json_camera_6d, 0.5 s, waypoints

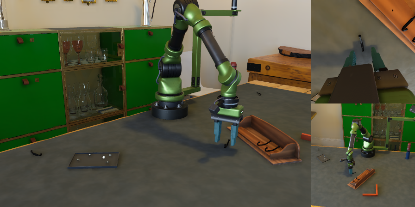R 238 123 1015, 1 96 29, 86 14 -49, 45. Camera 443, 0 -96 -29
{"arm": {"position": [0.238, 0.123, 1.015], "rotation": [0.511, -0.252, 0.822, 0.859, 0.143, -0.491], "gripper": 0.045}}

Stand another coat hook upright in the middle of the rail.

{"arm": {"position": [0.239, 0.136, 1.019], "rotation": [0.510, -0.253, 0.822, 0.860, 0.142, -0.490], "gripper": 0.018}}
